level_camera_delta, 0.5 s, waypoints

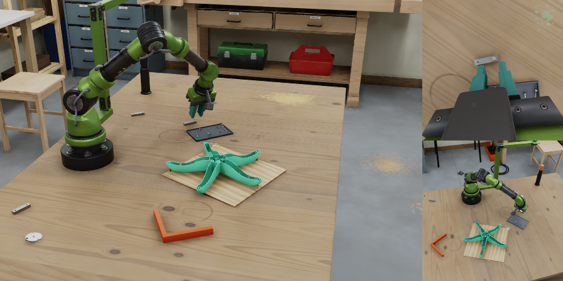R -60 756 1799, -22 88 41, 88 0 47, 24. Camera 809, 0 44 90, 100 1 0

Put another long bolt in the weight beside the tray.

R503501474462509482508
